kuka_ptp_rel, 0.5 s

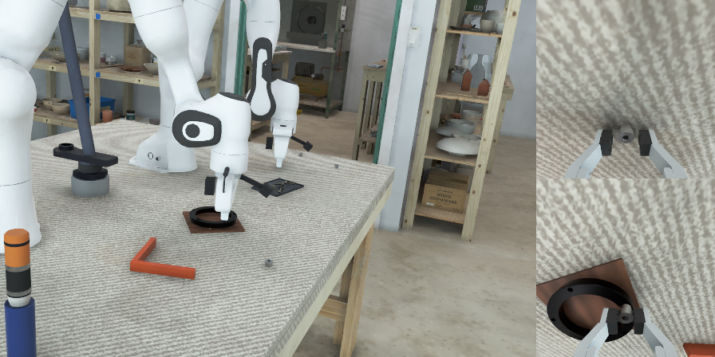R joints 56 24 -14 138 17 19 7, 434 -51 48, 0 0 -100, 34 -94 0, 16. L joints -45 19 3 159 -19 3 -5, 346 579 19, -1 -1 -100, 31 -95 0, 28. Camera 952 -1217 528, -32 90 -29, 93 36 9

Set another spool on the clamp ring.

R: GRIP(12.3)
L: PTP_REL {A1 0.50, A2 0.59, A3 -0.46, A4 -0.28, A5 -0.13, A6 -0.33, A7 0.17}
L: GRIP(13.0)
